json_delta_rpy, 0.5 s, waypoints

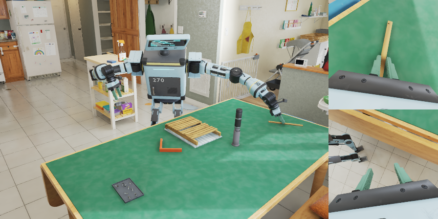R 438 -304 182, 6 34 -94, 99 -14 1, 60. L 380 903 19, 10 57 -82, 98 -18 0, 14. Base. Camera 2180 250 804, -92 -11 -37, -12 99 0

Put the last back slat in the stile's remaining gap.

{"right": {"position": {"x": 3.3, "y": 19.1, "z": -0.4}, "rotation": {"roll": 2.7, "pitch": -1.4, "yaw": 6.6}, "grip": 0.49}, "left": {"position": {"x": 0.1, "y": -2.2, "z": 30.9}, "grip": 0.00}}
